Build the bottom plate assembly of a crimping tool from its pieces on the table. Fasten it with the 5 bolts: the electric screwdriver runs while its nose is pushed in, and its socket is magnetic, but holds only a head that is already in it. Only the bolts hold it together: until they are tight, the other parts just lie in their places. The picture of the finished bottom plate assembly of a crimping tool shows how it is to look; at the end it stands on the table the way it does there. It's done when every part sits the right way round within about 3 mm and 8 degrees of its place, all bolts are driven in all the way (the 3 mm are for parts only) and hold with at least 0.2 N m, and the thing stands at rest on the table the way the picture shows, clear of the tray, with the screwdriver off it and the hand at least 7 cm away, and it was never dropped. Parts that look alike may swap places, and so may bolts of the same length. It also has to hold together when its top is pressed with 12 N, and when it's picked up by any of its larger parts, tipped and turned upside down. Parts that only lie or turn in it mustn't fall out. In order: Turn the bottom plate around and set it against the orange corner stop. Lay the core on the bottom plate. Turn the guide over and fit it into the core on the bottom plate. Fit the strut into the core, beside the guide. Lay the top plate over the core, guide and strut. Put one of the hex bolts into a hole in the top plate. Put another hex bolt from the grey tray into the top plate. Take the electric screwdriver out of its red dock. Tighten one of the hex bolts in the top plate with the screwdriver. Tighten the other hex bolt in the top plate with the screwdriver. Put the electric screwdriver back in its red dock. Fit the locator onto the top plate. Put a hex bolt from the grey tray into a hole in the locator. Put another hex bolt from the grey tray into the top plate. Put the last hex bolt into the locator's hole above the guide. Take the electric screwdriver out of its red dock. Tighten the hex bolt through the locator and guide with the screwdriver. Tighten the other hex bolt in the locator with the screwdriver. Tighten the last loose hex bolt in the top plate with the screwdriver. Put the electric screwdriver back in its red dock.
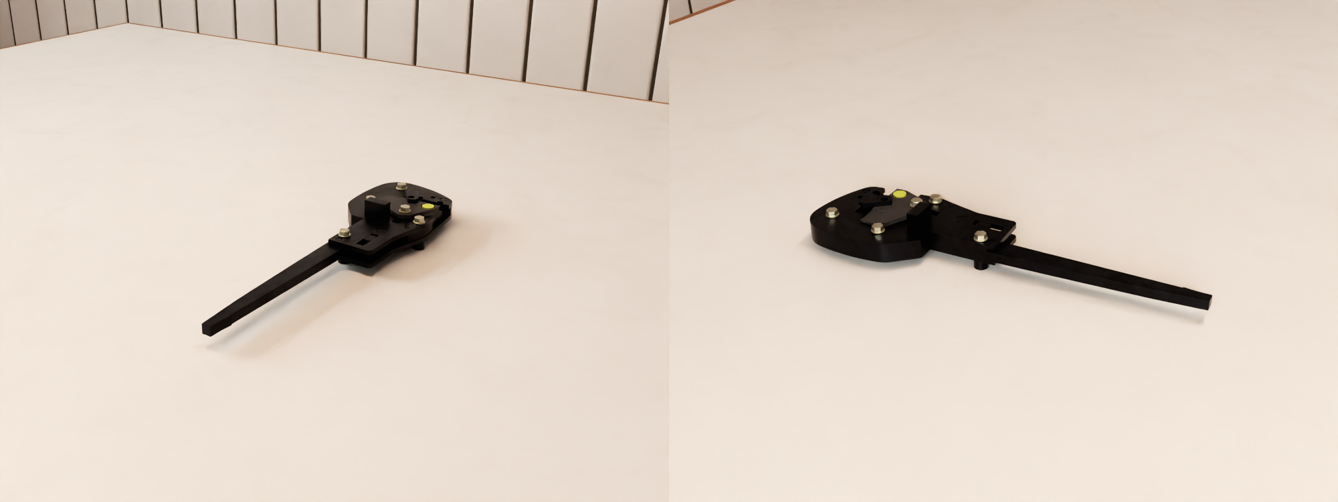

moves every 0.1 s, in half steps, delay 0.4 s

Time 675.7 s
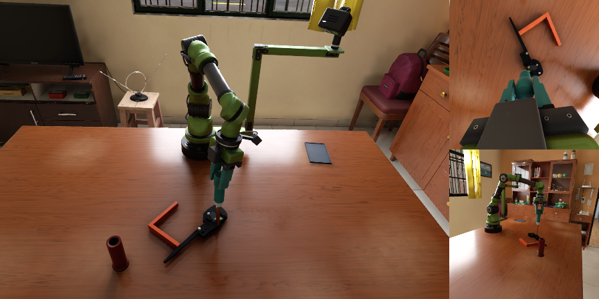C536 R502640402486599491444500583037e480570478

hold
hold
hold
hold
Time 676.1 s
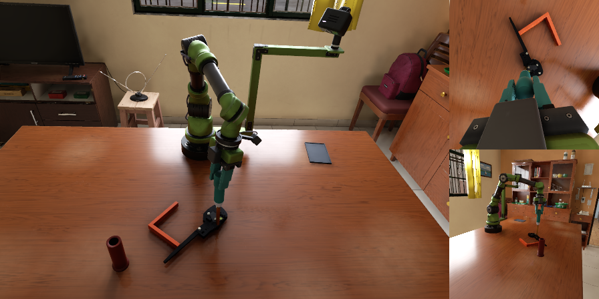C536 R502640402486599491444500583037e480570478

R499512502
hold
R500512500
hold
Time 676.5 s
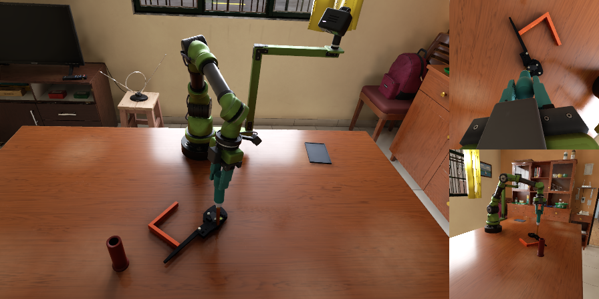C536 R502640402486599491444500583037e480570478

hold
hold
hold
hold
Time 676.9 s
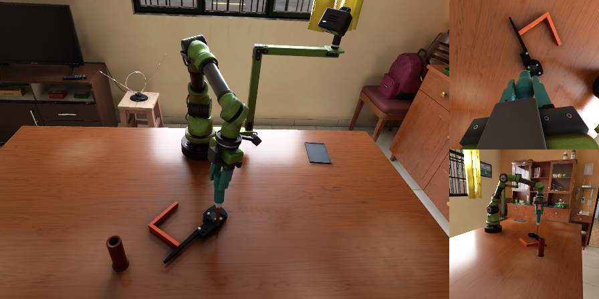C536 R502640402486599491444499583037e480570478

hold
R499512502
hold
hold
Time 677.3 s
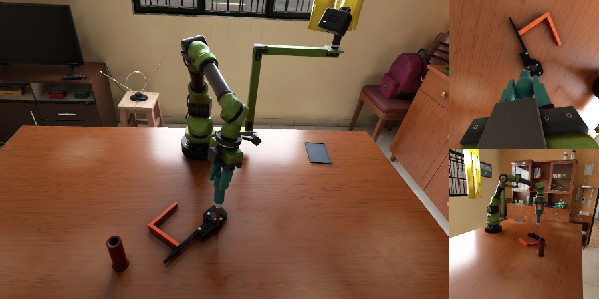C536 R502641402486599491444499583037e480570478

R500510500
hold
R500510500
hold
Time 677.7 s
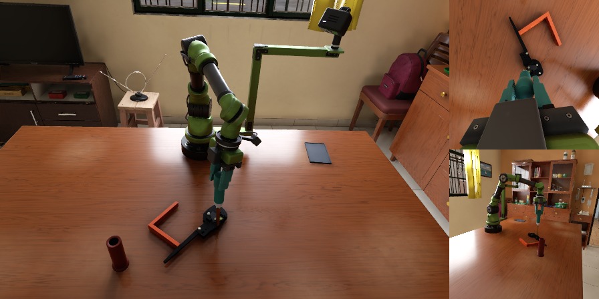C536 R502641402486599491444500583037e480570478

R500512500
hold
hold
hold
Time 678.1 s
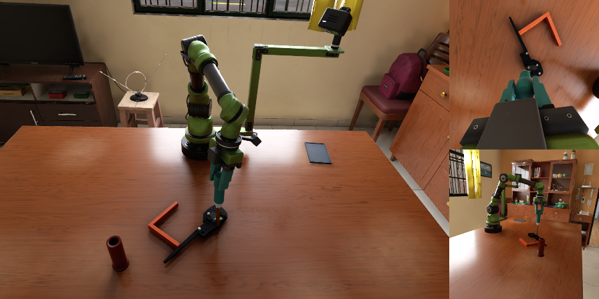C536 R502641402486599491444500583037e480570478

hold
R500510500
hold
hold
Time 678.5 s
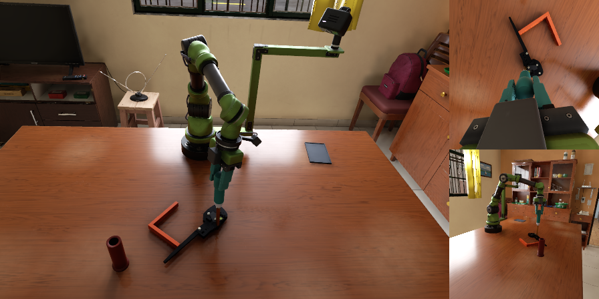C536 R502641402486599491444499583037e480570478

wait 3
Re567492522
hold
R500510503
R502508501
